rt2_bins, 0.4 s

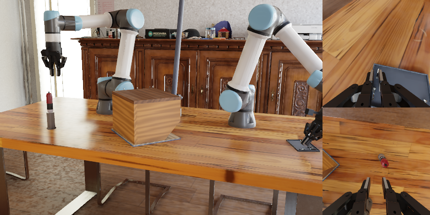R 480 -482 302, 0 0 -100, 11 -99 0, 27. L 383 731 46, 30 -53 -79, -87 -49 0, 10. Camera 1868 602 491, -92 -33 -22, -34 94 0

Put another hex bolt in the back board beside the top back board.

0 128 128 128 128 128 128 174 128 127 121 128 128 128 225
